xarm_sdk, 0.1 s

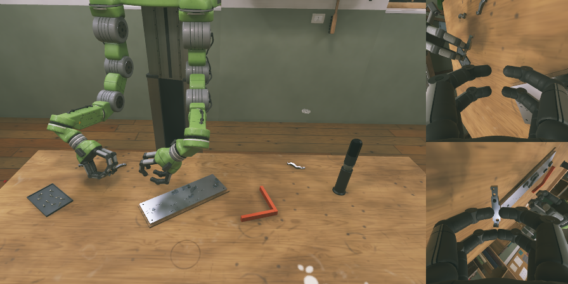R 531 1 80, 17 79 -59, -43 59 68, 5, tips 18 -11 131, 18 10 131, -18 6 129, -18 -6 129. L 516 150 99, 5 -72 -70, -18 68 -71, 15, tips 18 16 130, 18 -16 131, -18 -16 131, -18 16 131. Base. Camera 1163 556 717, -81 -21 -55, -26 96 1
right.set_servo_cartesian([531.3, 0.7, 80.3, 131.0, 26.2, -170.8])
right.set_gripper_position(37)
right.move_thumb(18.4, -11.1, 131.4)
right.move_index(18.4, 10.4, 130.8)
right.move_middle(-18.4, 6.2, 129.2)
right.move_ring(-18.4, -6.0, 129.1)
left.set_servo_cartesian([516.4, 150.1, 98.6, -134.3, -5.3, -170.9])
left.set_gripper_position(104)
left.move_thumb(18.4, 15.7, 130.5)
left.move_index(18.4, -15.7, 131.1)
left.move_middle(-18.4, -15.7, 130.9)
left.move_ring(-18.4, 15.7, 130.9)
base.move(0.0, 0.0, 0.0)

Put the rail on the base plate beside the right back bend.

right.set_servo_cartesian([530.0, -0.2, 88.0, 121.7, 23.5, -177.7])
right.set_gripper_position(0)
right.move_thumb(18.4, -6.5, 128.3)
right.move_index(18.4, 2.7, 126.2)
right.move_middle(-18.4, 2.3, 127.2)
right.move_ring(-18.4, -3.0, 127.0)
left.set_servo_cartesian([516.9, 124.0, 106.6, -124.9, -5.4, -173.8])
left.set_gripper_position(111)
left.move_thumb(18.4, 17.1, 130.5)
left.move_index(18.4, -16.3, 131.0)
left.move_middle(-18.4, -17.1, 130.8)
left.move_ring(-18.4, 17.1, 130.8)
base.move(0.0, 0.1, 0.0)
